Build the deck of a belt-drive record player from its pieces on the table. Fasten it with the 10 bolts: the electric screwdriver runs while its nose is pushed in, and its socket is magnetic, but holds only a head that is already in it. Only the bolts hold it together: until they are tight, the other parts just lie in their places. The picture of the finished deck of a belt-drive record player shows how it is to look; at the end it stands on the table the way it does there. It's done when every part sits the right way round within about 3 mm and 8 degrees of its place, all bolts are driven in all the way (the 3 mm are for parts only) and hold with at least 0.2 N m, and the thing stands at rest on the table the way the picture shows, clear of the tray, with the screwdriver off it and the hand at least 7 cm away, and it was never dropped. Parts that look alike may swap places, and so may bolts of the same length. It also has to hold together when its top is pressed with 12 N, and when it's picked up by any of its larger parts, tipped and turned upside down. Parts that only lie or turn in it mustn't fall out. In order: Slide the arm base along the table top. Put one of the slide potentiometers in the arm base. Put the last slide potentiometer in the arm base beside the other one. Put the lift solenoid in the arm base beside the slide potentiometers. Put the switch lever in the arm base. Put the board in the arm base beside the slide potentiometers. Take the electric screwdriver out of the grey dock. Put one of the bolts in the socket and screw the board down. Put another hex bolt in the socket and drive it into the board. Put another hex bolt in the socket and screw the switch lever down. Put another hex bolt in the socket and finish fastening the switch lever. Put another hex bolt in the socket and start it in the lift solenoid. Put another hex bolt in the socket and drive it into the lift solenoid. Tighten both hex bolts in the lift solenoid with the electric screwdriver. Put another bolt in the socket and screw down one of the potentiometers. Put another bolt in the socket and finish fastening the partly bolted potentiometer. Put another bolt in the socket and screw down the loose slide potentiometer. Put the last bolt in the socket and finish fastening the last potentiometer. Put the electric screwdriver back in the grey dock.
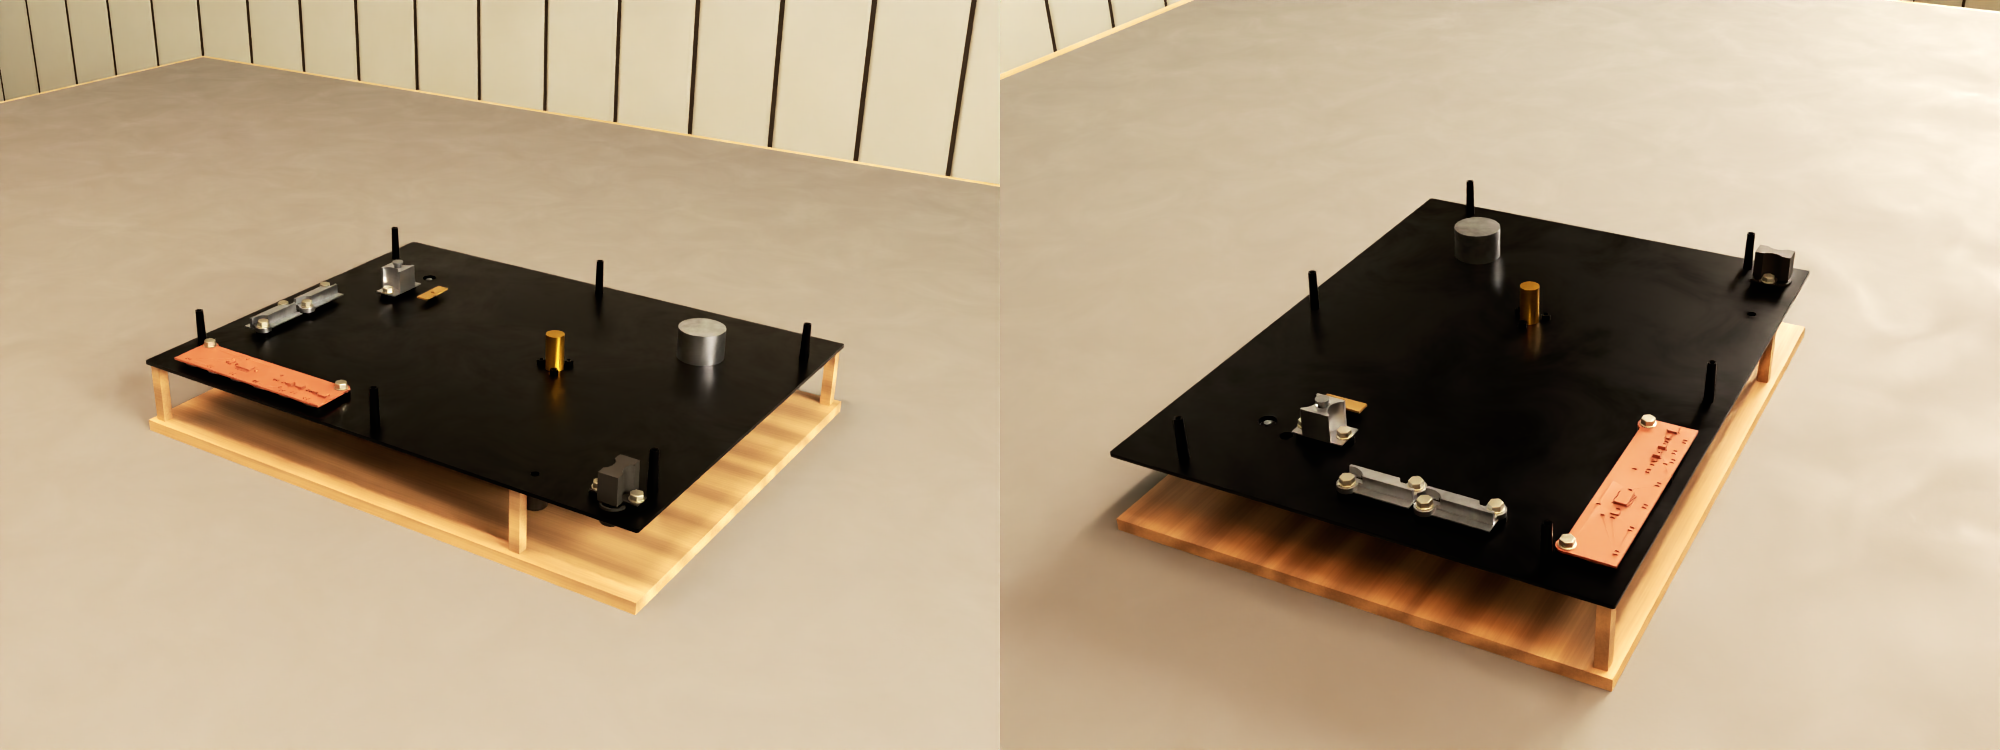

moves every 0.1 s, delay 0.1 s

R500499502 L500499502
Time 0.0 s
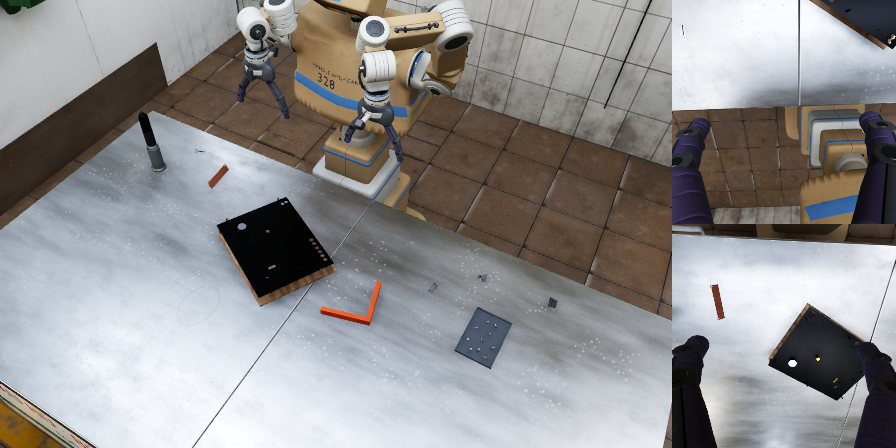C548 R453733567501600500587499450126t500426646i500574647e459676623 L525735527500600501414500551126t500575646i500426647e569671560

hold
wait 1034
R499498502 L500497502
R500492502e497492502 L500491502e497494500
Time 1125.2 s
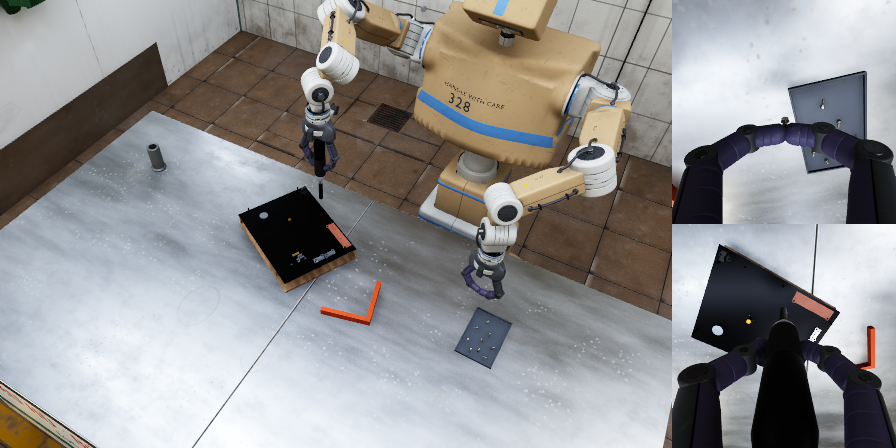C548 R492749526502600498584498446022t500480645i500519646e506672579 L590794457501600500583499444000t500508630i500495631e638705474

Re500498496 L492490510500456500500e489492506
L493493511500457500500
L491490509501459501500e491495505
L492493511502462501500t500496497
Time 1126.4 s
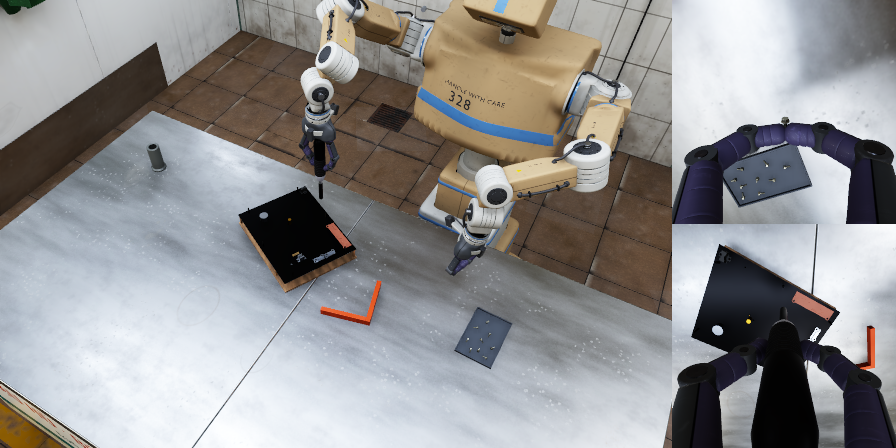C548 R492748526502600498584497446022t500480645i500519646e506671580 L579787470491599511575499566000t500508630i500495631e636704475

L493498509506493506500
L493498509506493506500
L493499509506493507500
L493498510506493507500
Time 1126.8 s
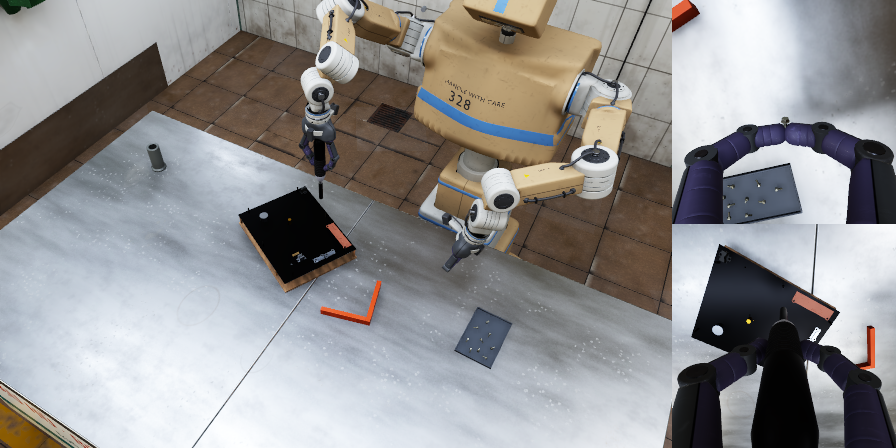C548 R492748526502600498584497446022t500480645i500519646e506671580 L575787474482597518568499573000t500508630i500495631e638707474

L494498510506493507500
L493498511506493507500
L493499510505494507500
L493498510505494508500
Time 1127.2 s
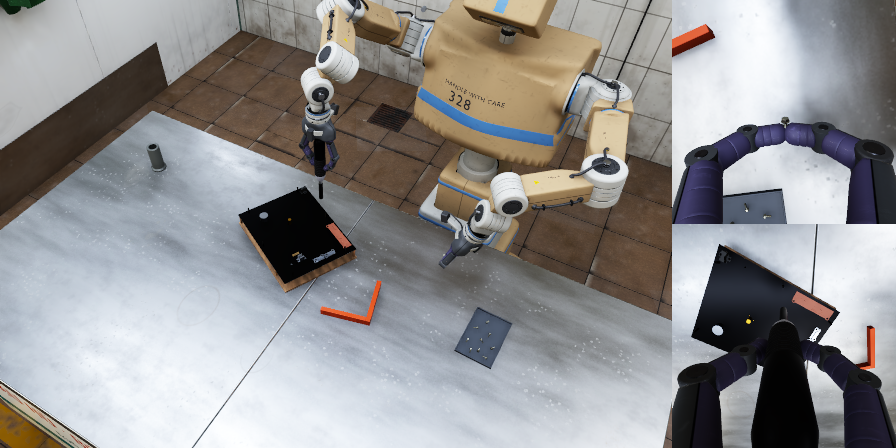C548 R492748526502600498584497446022t500480645i500519646e506671580 L571787478469592524560499580000t500508630i500495631e645712471

L494498510505493508500
L494498509505493508500
L493499509504493508500
L493499511504493508500
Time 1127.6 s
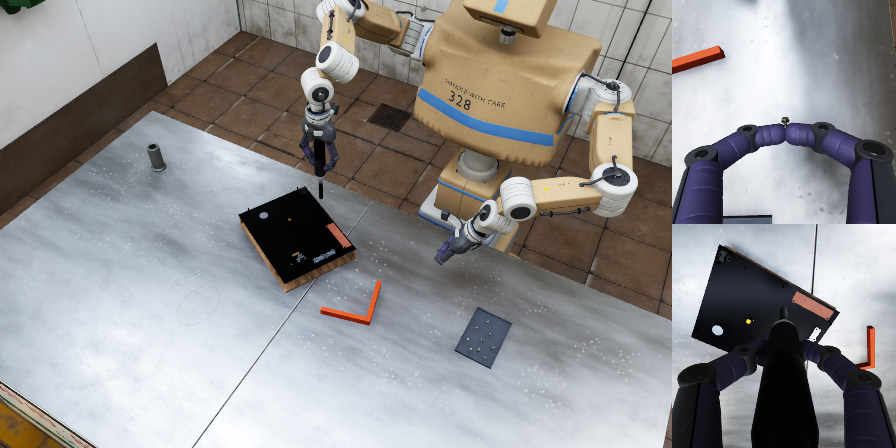C548 R492748526502600498584497446022t500480645i500519646e506671580 L568787482457586526551500586000t500508630i500495631e651718469

L493499511504493508500
R502498501 L494499511504493508500
R506498500 L493499511504494508500
R509498500 L493499511504494508500
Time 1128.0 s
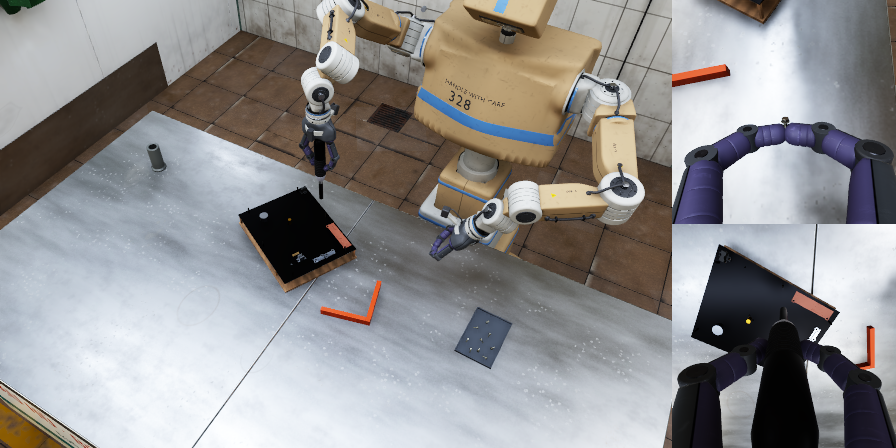C548 R493748526502600498584497446022t500480645i500519646e506671579 L564787487445579526542500591000t500508630i500495631e656724469

R511498499 L493499511503493508500
R512498498 L493500511503493508500
R513497497 L492499510503493509500
R515497497 L492499510503493509500e508514502
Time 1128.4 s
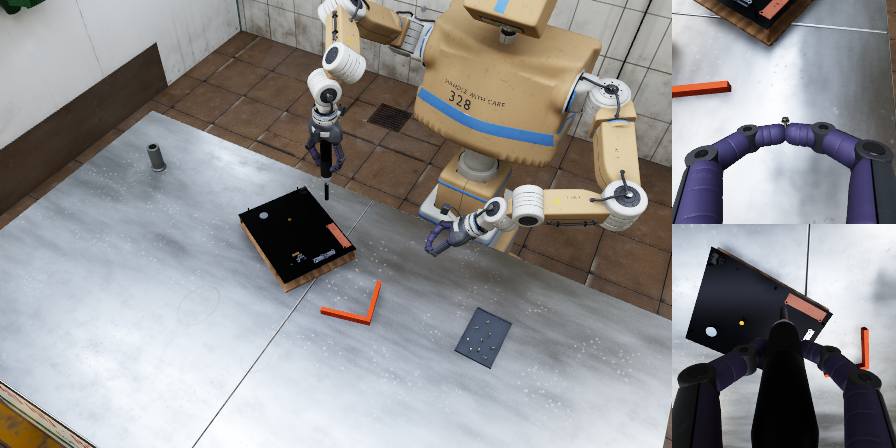C548 R497748524501600498584498446022t500480645i500519646e507671578 L560787491434571524533499594000t500508630i500495631e661731470

R516497497 L493499510502493509500
R517497497 L492499511502493509500
R518497496e509496494 L492498512502493509500
R517498497 L492499512501493509500
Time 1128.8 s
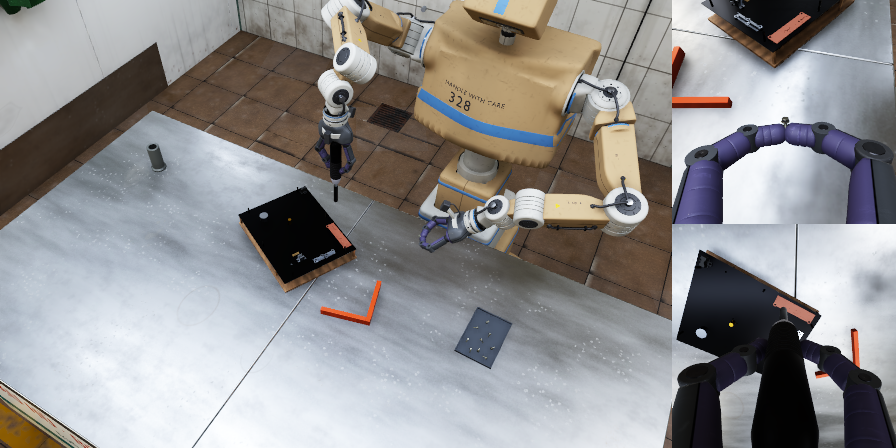C548 R503748522501600498584498446022t500480645i500519646e508671577 L557787494424563519524499597000t500508630i500495630e663735471

R517497498 L492500512501493509500
R517498499 L493500512501494509500
R517498497e508498494 L493499511501494509500
R517498496 L492499511501493509500
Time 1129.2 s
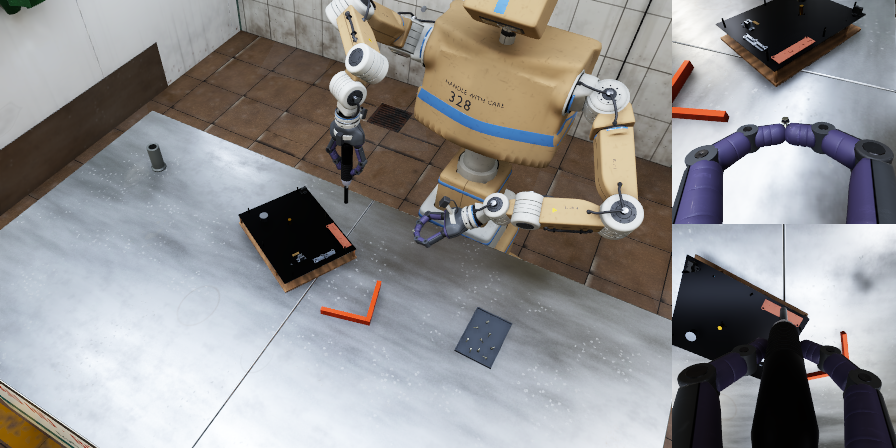C548 R511748520501600498584498446022t500480645i500519646e512669576 L553787500415551512514500599000t500508630i500495630e666745475

R517497495 L492499511501493509500
R516497495 L492498511500493509500
R517496496 L492498512500493509500
R517497497 L492499512500493509500t500496498
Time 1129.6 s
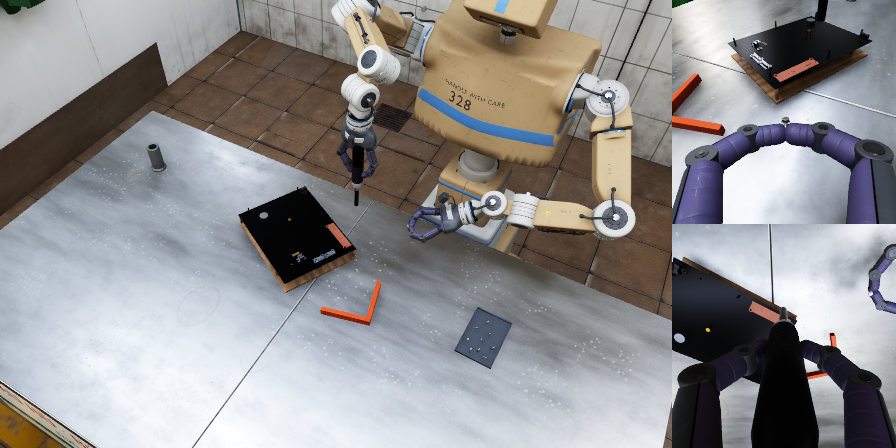C548 R518747517501600498584498446022t500480645i500519646e515668573 L549786504409540504504500600000t500508630i500495630e666754481

R518497497 L491499512500493510500
R517497497 L491499511499492509500
R517497497 L492500511499492509500
R518498497 L492500510499493509500e491520521
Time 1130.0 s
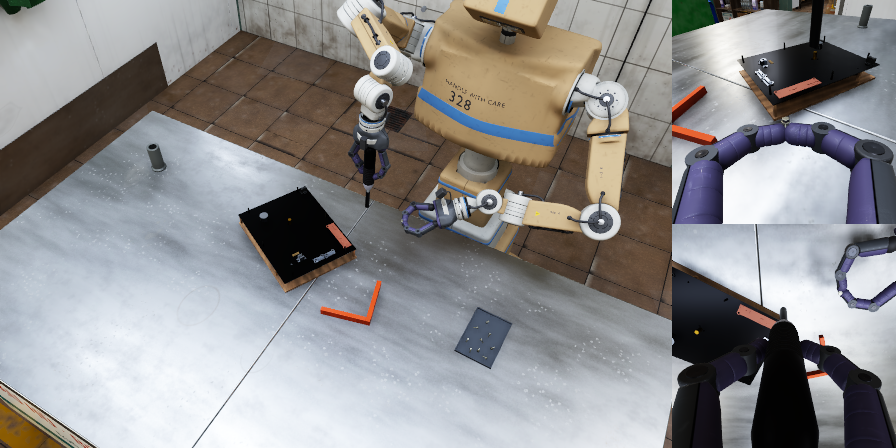C548 R525746515501600498584498446022t500480645i500519646e519668570 L545786508404528494493500600000t500508630i500495630e664765490

R517499498 L491499511499493509500
R515499500e509498496 L491498511498493509500
R513500501 L491498511498493509500
R512501502e507498498 L492498511498492509500
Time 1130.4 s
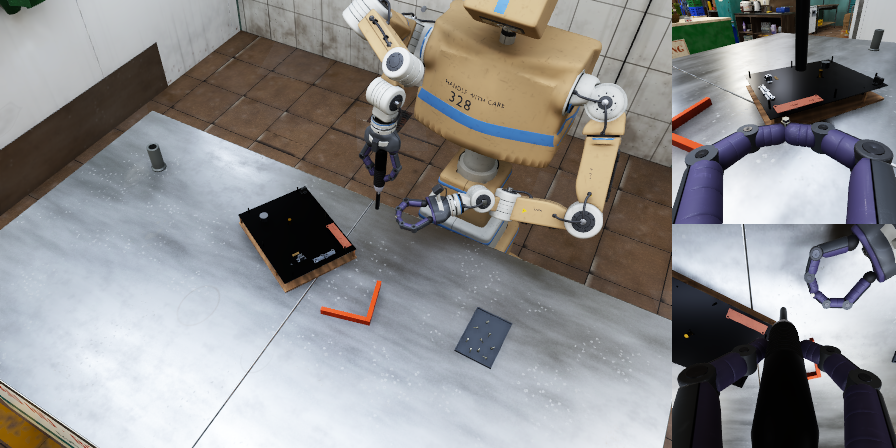C548 R531747514501600498584498446022t500480645i500519646e522668569 L541786512403516484484500599000t500508630i500495630e660772500

R511502502 L493499511498493508500
R510501502 L493500511498494508500
R508500503 L494499508498495506500
R507501504 L496499504499496504500
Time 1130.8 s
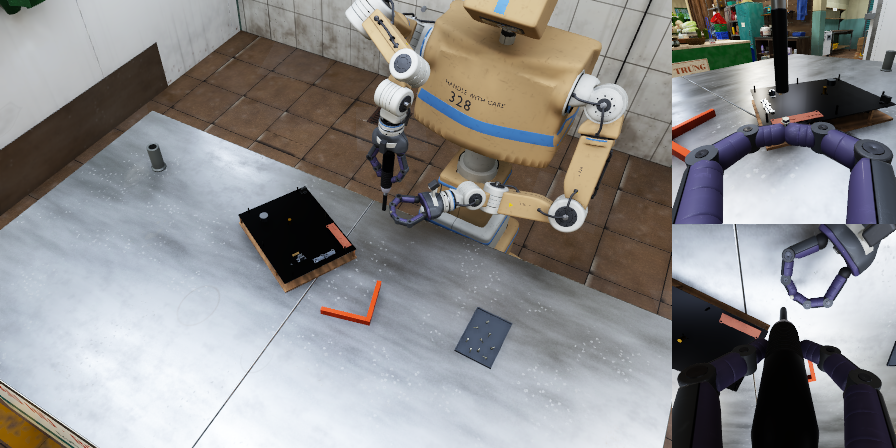C548 R535748515501600498584498446022t500480645i500519646e523668569 L538786515403505475475500597000t500507629i500495630e655778510

R508501503
R508501502
L501499501
R502498502t500528487
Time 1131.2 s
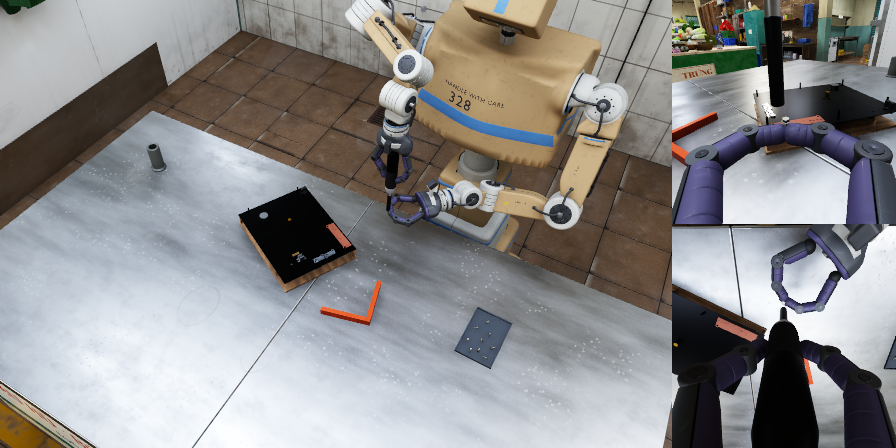C548 R538749515501600498584498446022t500480645i500519646e523668568 L537786516404503473473500596000t500507629i500495630e654778512

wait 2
R501498501
hold
L501498501499500500500
hold
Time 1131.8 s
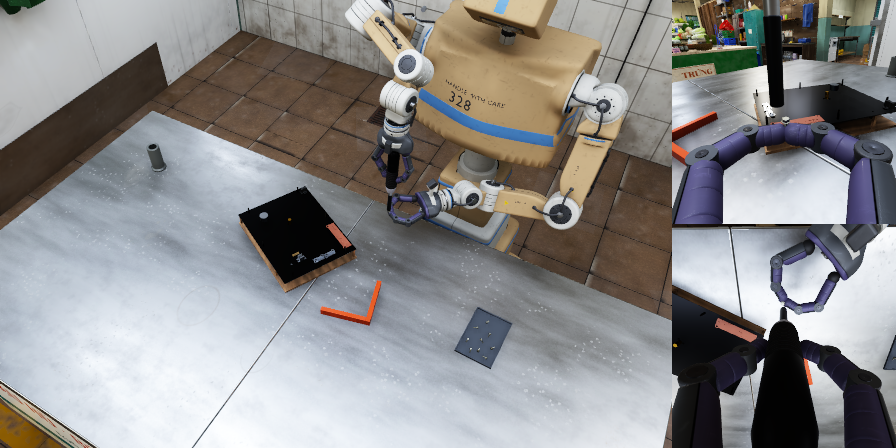C548 R538749515502600498584498446022t500480645i500519646e522668568 L537786516404503473473500596000t500507629i500495630e654778512

hold
hold
hold
hold
hold
hold
hold
hold
hold
hold
hold
hold
hold
Li500508494
hold
hold
hold
hold
hold
hold
hold
hold
hold
hold
hold
hold
hold
hold
hold
hold
hold
hold
hold
hold
hold
hold
hold
hold
hold
hold
hold
hold
hold
hold
hold
Rt500528486
Lt500497499
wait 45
Li500508493
hold
hold
hold
hold
hold
hold
hold
hold
hold
hold
hold
hold
hold
hold
hold
hold
hold
hold
hold
hold
hold
hold
hold
R501498502
R502500505
R502501507
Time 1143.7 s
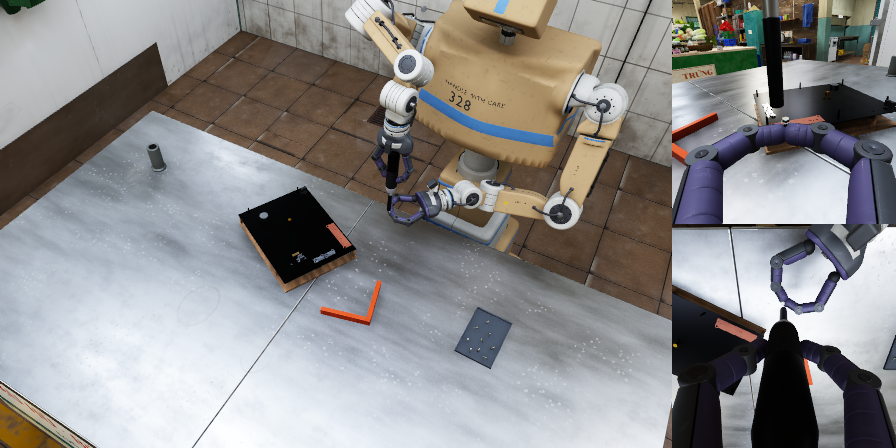C548 R538749516502600498584498446022t500480645i500519646e522668569 L537786516404503473473501596000t500507629i500495630e654778512

R502502506 L500499501
R502502504
hold
hold
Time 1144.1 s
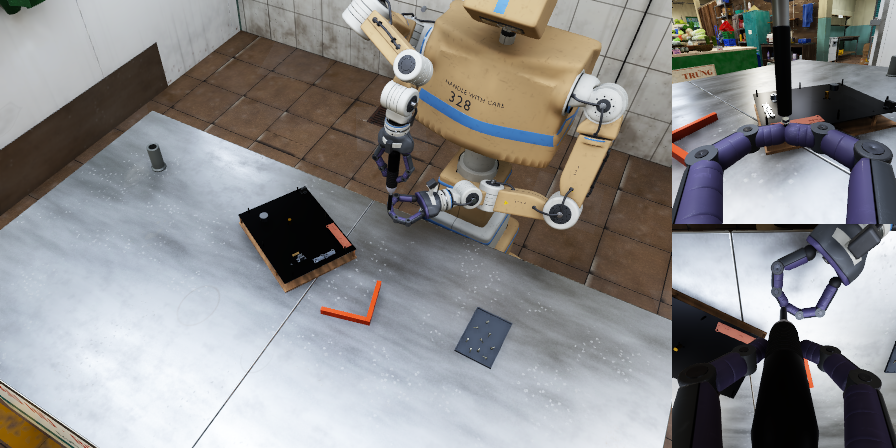C548 R539751517501600498584498446022t500480645i500519646e521668569 L537786516404503473473501596000t500507629i500495630e654778512

hold
hold
hold
Li500509493
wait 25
R500498501
R500499501
hold
R500499501
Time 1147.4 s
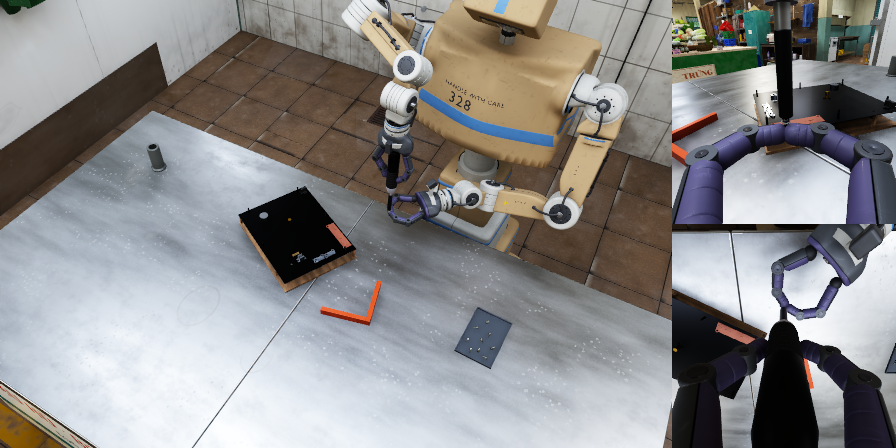C548 R538751517502600498584498446022t500480645i500519646e520669569 L537786516404503473473501596000t500507629i500495630e654778512

R501500501
R501500501
R501500501
R501498501 Lt500498500
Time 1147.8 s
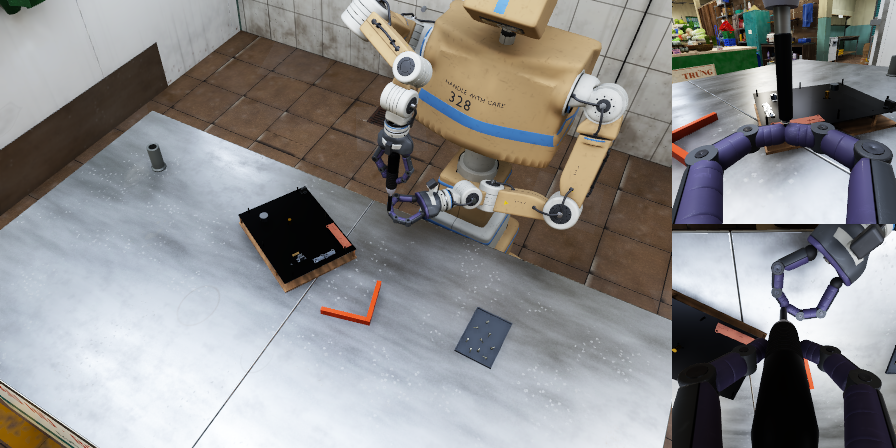C548 R538752517502600498584498446022t500480645i500519646e520669569 L537786516404503473473501596000t500507629i500495630e654778512

R501497501
hold
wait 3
R501498501500498500500
R501498501500494500500
